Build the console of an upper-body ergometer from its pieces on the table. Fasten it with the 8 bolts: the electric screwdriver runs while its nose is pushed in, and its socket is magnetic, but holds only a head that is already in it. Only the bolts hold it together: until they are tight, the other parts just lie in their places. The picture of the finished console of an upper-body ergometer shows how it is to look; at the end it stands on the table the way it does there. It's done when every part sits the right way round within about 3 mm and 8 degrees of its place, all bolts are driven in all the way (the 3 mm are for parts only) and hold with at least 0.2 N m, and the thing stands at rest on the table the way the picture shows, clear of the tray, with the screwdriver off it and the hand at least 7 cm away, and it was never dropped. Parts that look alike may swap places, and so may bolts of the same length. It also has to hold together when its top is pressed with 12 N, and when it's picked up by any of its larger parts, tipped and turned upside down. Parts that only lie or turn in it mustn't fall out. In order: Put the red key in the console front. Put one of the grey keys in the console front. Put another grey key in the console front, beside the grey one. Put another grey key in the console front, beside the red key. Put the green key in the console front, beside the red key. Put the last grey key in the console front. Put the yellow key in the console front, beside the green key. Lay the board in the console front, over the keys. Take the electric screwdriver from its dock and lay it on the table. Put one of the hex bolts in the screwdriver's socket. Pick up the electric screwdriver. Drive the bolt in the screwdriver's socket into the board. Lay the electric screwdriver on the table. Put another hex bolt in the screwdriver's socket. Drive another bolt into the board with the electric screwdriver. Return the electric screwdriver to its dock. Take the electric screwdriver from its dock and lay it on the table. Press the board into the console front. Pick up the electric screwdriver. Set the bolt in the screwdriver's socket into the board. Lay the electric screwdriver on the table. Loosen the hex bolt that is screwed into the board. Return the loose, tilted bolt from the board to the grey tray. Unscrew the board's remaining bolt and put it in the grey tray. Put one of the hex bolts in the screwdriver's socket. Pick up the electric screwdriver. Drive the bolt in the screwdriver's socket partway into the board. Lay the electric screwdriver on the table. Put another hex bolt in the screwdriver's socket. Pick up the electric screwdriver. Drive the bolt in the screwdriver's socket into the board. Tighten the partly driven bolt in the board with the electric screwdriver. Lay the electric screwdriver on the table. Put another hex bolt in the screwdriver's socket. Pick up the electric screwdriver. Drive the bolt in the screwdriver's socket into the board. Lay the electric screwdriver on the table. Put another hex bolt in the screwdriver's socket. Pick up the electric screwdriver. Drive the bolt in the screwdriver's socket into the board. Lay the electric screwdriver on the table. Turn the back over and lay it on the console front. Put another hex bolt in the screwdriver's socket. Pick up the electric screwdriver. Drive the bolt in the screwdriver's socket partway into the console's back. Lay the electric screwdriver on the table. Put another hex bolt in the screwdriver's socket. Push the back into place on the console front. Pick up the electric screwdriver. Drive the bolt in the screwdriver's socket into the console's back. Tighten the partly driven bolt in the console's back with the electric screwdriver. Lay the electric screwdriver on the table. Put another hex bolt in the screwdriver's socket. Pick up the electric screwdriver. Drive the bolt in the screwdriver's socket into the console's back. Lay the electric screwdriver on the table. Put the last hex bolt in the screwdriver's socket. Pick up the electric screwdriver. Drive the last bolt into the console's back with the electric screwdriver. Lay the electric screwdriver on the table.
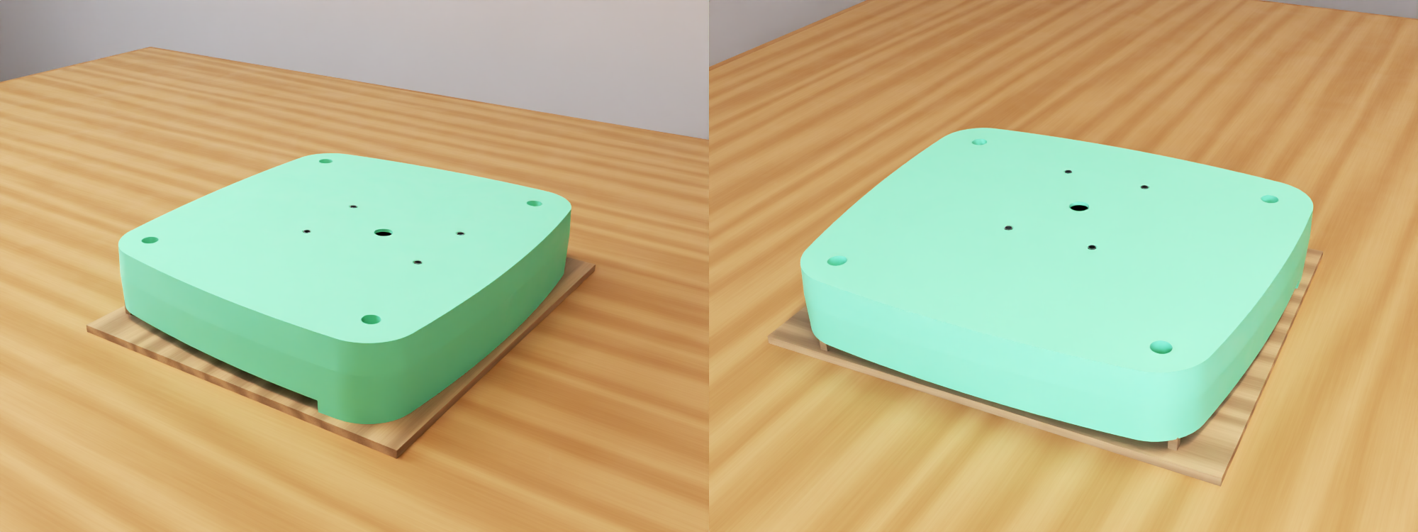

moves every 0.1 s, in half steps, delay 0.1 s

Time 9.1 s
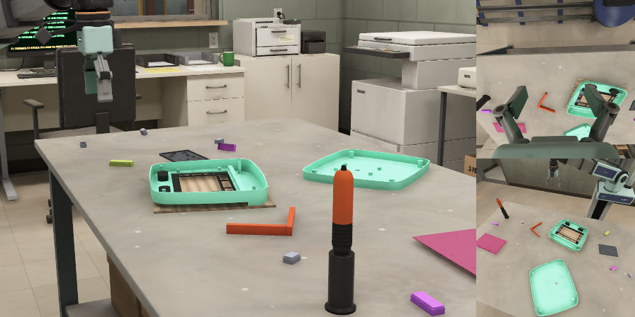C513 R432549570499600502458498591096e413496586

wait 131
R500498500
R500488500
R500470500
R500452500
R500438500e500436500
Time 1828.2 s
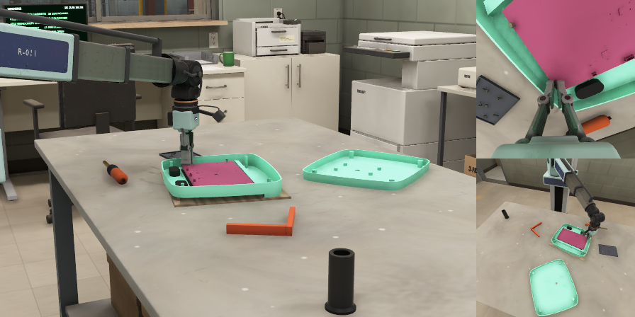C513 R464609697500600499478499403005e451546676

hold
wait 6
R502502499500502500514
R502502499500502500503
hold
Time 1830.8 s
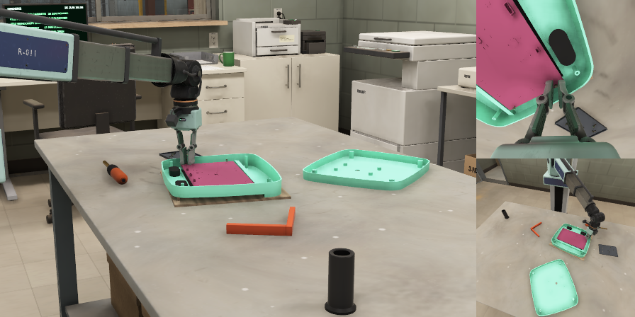C513 R464609695499600500406499534008e451546676

R500502500500570500500
R500502500500534500500
hold
R500502500500502500492
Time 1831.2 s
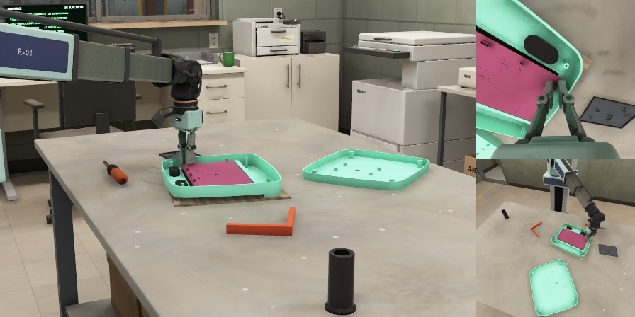C513 R464609695498600500426499568008e451546676

hold
R500504500
hold
hold
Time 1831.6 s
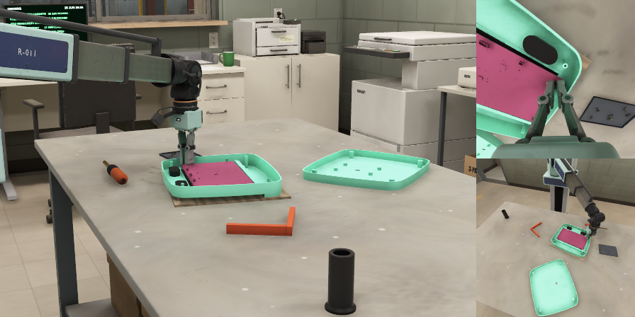C513 R463609695498600500427499568005e451546676

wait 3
R501504497500490500500
R502504499500460500500
R502504499498430501500
R502504499498408501500
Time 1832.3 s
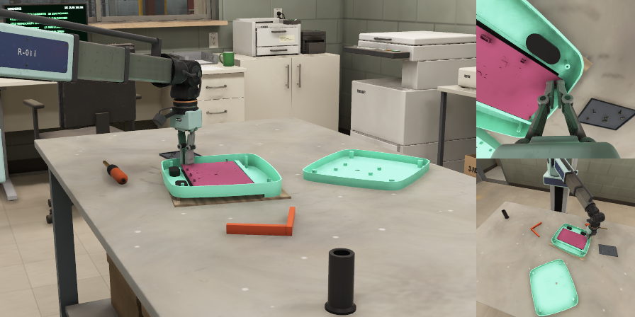C513 R464609695498600500419498558005e451546676

R502504499498402501500
R502504499498400501500
R502504499498398501500
R500504500498398501500
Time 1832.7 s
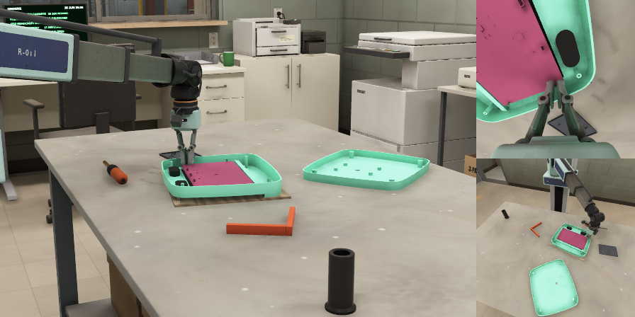C513 R464609695498600500400498505005e451546676

R500504500498398501500
R500504500497398499500
R500504500497398499500
R500502500497398499500
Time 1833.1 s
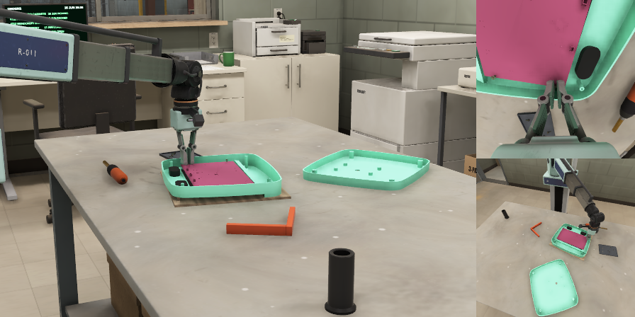C513 R465609696499600499415499448005e451546676

R500502500496398501500
R499504498496398500500
R499504498498410501500
R499504498498440501500
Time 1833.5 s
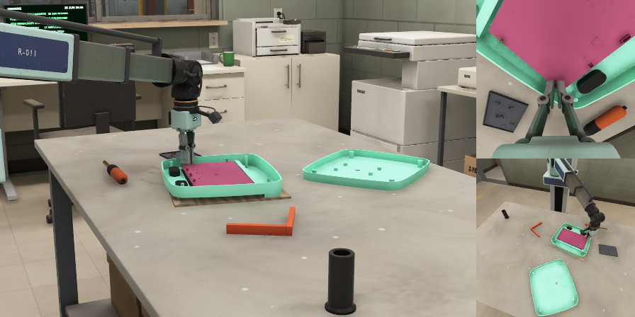C513 R465609697500600498459499409005e451546676

R499504498500470500500
hold
hold
hold
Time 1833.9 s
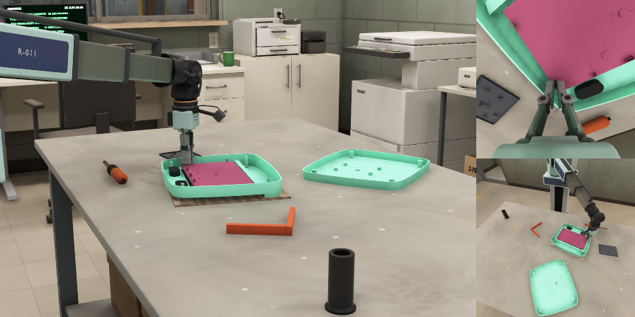C513 R465609697501600499478499402005e451546676

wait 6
R499504498498500501514
R499504498498500501503
hold
hold
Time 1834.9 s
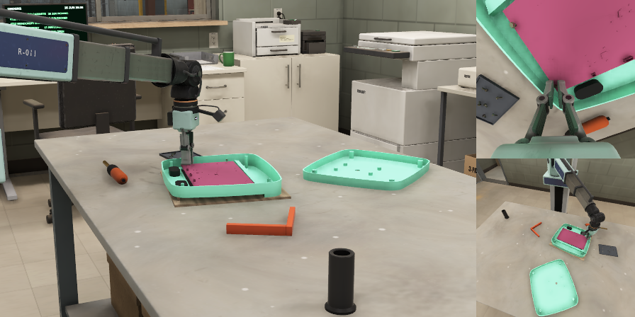C513 R465609697501600498478498402008e451546676

R500502500
R500500500
R501498502500522500500
R501498502502558499500
R501498502502592499500
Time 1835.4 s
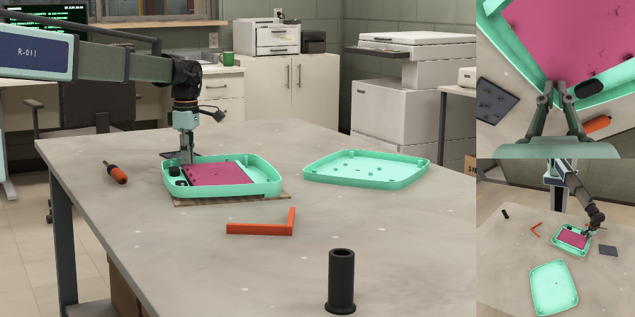C513 R465609697500600498472498404008e451546676

R500498500502610499500
R500500500502614499500
R500500500502616499500
R500500500502616499500
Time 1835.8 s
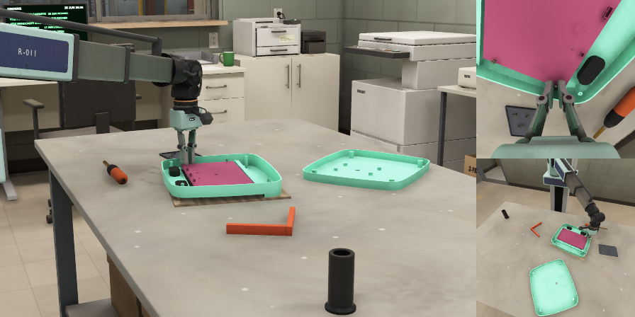C513 R465609696499600498426499433008e451545676

R500500500500616500500
R500500500500616500500
R500500500502616499500
R499500498502618499500
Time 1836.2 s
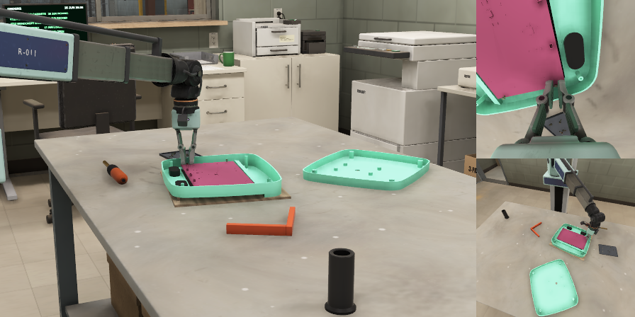C513 R465609695498600499400498505008e451545676

R499500498502618499500
R500502500502596499500
R500504500500558500500
hold
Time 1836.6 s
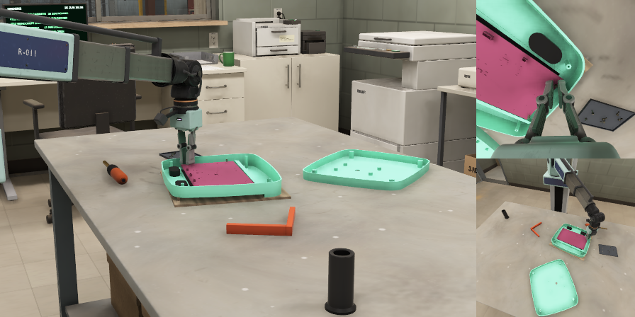C513 R464609695498600500423498564008e451545676

hold
R500502500500502500492
R500502500500500500500
hold
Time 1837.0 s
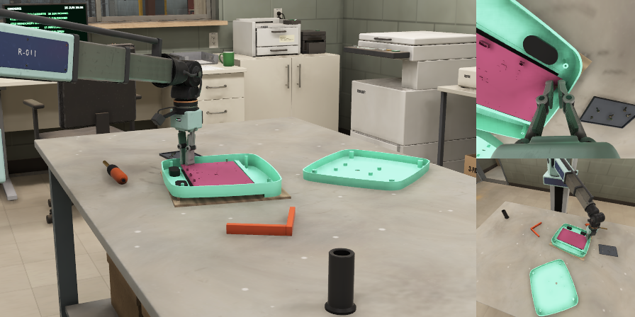C513 R464609695498600500427498568008e451546676

R502502499
hold
hold
hold
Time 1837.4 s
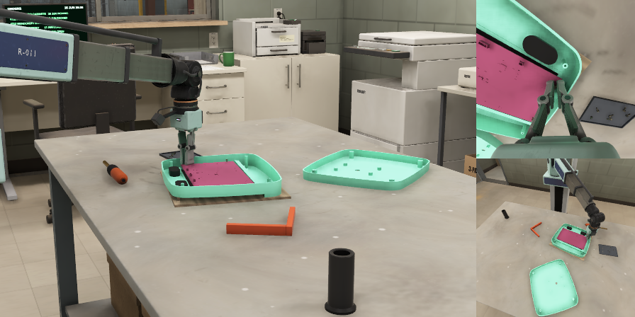C513 R463609695498600500427498568005e451546676

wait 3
R502502499500482500500
R502502499500450500500
R502502499500422500500
R502502499497406499500
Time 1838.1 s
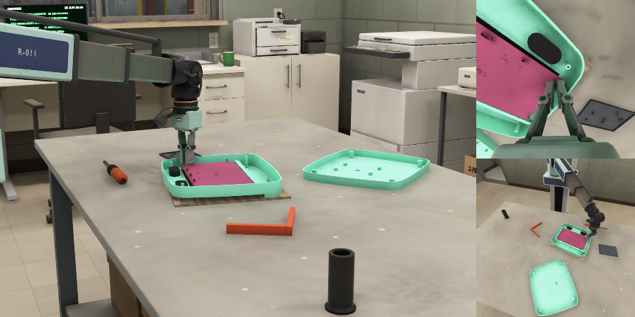C513 R464609695498600500417498555005e451546676

R500502500497400499500
R500502500498400501500
R500502500498400501500
R500502500498400501500
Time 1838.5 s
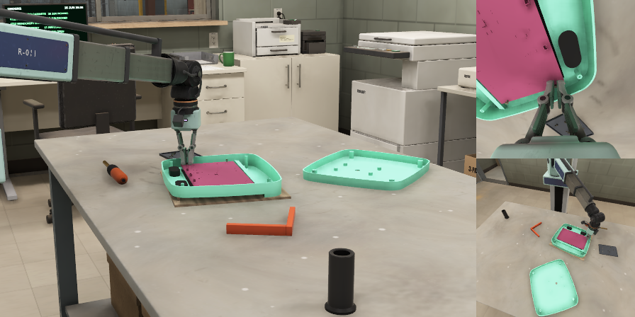C513 R464609695498600499400498500005e451546676

R500502500498398501500
R500502500498398501500
R500502500498400501500
R500502500497400499500
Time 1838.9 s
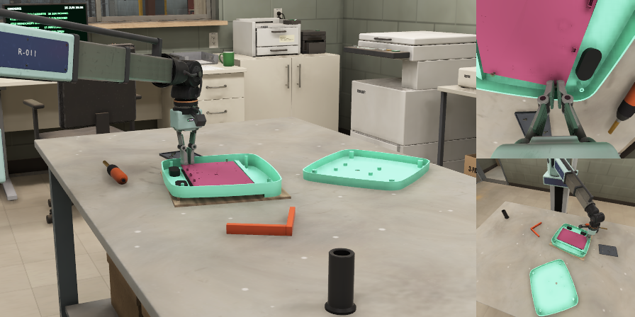C513 R465609696499600499418498443005e451546676

R500502500497400499500
R500502500498400501500
R499504498498418501500
R499504498498450501500
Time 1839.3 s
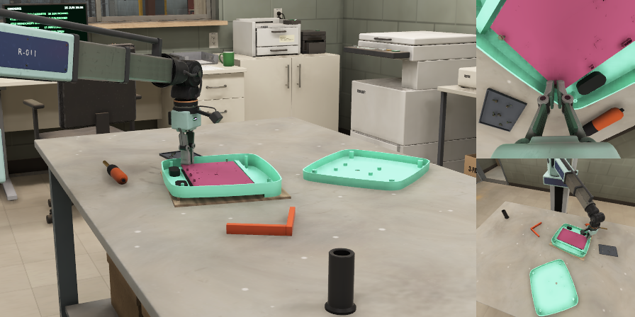C513 R465609697500600498464499407005e451546676

hold
hold
hold
hold
